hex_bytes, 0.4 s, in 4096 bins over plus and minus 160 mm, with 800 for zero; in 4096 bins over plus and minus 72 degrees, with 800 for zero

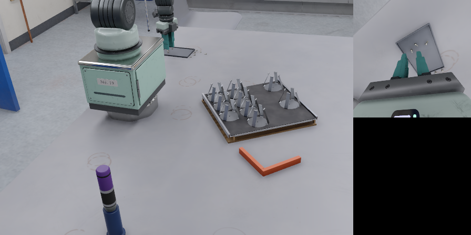R -93 770 1889, 0 100 0, 67 0 74, 24. Camera 812, -4 52 85, 100 7 0

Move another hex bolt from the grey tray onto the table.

7FE800880800800800E1C
